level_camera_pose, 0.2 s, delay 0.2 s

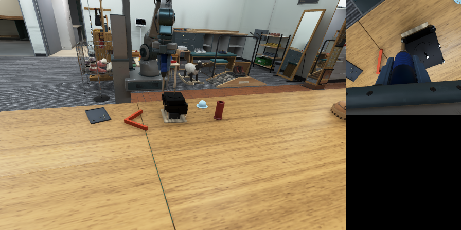R -32 216 897, 0 100 0, 99 0 -16, 33. Base. Camera 458, 3 47 88, 100 -6 0
R492554474500600500599500484033 B500500500

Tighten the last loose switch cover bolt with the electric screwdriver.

R491556476500600500599500484023
